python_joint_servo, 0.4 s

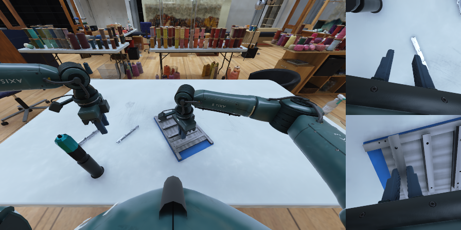R joints 80 21 -87 95 -99 91 -44, 444 -42 72, -1 -1 -100, 89 46 -1, 13. L joints 124 56 -127 112 -75 76 155, 419 270 152, 0 0 -100, 96 27 0, 34. Torso joints 317. Base. Head 0 42. Camera 113 0 491, 74 0 -67, 0 -100 0
right.servo_j([1.392, 0.370, -1.510, 1.661, -1.735, 1.590, -0.760])
right.gripper.move(0.013)
left.servo_j([2.172, 0.972, -2.223, 1.962, -1.316, 1.328, 2.699])
left.gripper.move(0.034)
torso.move(0.317)
base.move(0.000, 0.000, 0.000)
head.move(0.001, 0.732)

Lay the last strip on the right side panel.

right.servo_j([1.333, 0.424, -1.545, 1.682, -1.790, 1.525, -0.784])
right.gripper.move(0.000)
